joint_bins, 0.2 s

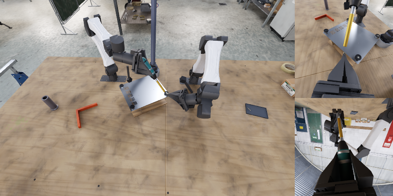R joints 40 -25 130 -6 52 -22, 283 8 263, 20 97 -13, -95 16 -28, 33. L joints 6 19 103 75 32 62, 331 105 156, -24 -83 -50, -93 34 -12, 0. Camera 806 51 719, -62 -8 -78, -8 100 -4

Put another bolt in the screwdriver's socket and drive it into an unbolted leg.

128 128 128 128 128 128 78 128 128 128 128 128 128 0
